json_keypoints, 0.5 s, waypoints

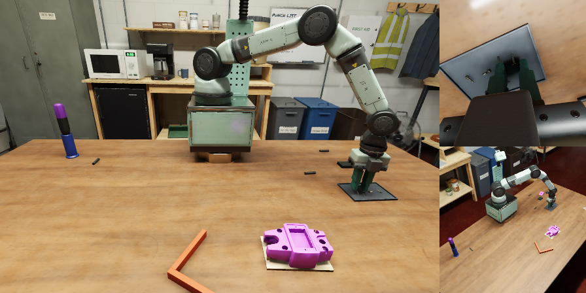R 301 450 789, 0 0 -100, -20 -98 0, 21. Camera 877 -56 1187, -91 6 -41, 5 100 3
{"arm": {"points": [300.9, 450.0, 909.4, 304.6, 470.2, 789.4, 296.6, 430.5, 789.3]}}

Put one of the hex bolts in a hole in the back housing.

{"arm": {"points": [291.1, 451.4, 901.0, 294.1, 466.8, 781.0, 287.6, 436.7, 781.0]}}
